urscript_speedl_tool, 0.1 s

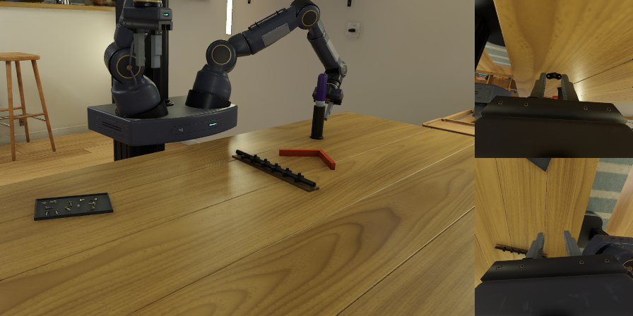R -202 115 1078, 0 100 -1, -83 0 55, 38. L 345 363 1746, -30 74 -60, 89 -1 -46, 29. Base. Camera 397, 1 30 95, 100 -5 0

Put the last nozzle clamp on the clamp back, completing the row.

speedl(in_tool([0.000, 0.000, 0.000, 0.00, 0.00, 0.00]), a=5) # right
rq_move(166) # right
speedl(in_tool([-0.172, -0.055, -0.001, 0.25, 0.19, 0.21]), a=5) # left
rq_move(196) # left
set_base([0.000, 0.000, 0.00])
